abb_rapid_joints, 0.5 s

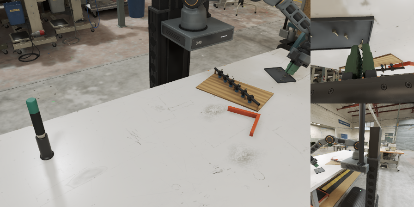R joints -31 72 56 -21 73 141, 552 226 51, -10 -45 -89, 99 -17 -2, 6. Torso joints 525. Base. Camera 1317 -970 732, -71 41 -57, 50 86 -1
MoveAbsJ [-31.5,71.6,55.9,-20.9,73.1,140.7], vmax, fine, tool0;
g_MoveTo 6.0;
Set_torso [525.3];
Set_base [0.0,0.0,0.0];

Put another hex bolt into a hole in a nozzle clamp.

MoveAbsJ [-18.7,61.6,69.4,-2.6,75.0,114.7], vmax, fine, tool0;
g_MoveTo 0.0;
